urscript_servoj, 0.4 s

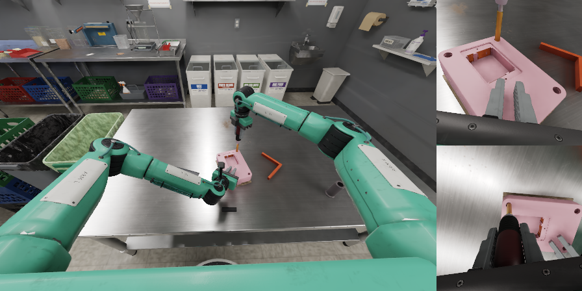R joints 78 22 -79 70 -103 92 106, 713 -129 198, 0 0 -100, -86 -51 0, 30. L joints 73 14 -120 103 -12 -63 -70, 572 -88 86, 79 -46 -41, -50 -87 0, 14. Torso joints 675. Base. Camera 138 -3 708, 70 -2 -72, -3 -100 0
servoj([1.3551, 0.3895, -1.3707, 1.2287, -1.8015, 1.6115, 1.8541]) # right
rq_move(186) # right
servoj([1.2769, 0.2416, -2.0955, 1.7987, -0.2173, -1.0937, -1.2234]) # left
rq_move(223) # left
set_torso([0.675])
set_base([0.000, 0.000, 0.0000])

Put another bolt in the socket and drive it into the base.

servoj([1.3585, 0.3891, -1.3618, 1.2272, -1.7879, 1.6186, 1.8522]) # right
rq_move(233) # right
set_base([0.000, 0.000, 0.0003])
